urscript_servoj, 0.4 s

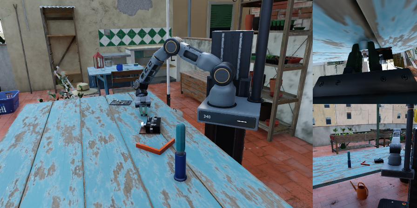R joints 90 57 86 35 67 -148, 161 -440 785, 53 37 -76, -57 82 1, 16. Torso joints 472. Base. Camera 1260 194 1277, -85 -42 -32, -44 90 -3
servoj([1.5688, 0.9920, 1.5093, 0.6152, 1.1619, -2.5766])
rq_move(212)
set_torso([0.472])
set_base([0.000, 0.000, 0.0000])

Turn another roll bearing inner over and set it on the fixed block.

servoj([1.4786, 0.8283, 1.5902, 0.4764, 1.1638, -2.4313])
rq_move(230)
set_base([0.000, 0.000, -0.0005])
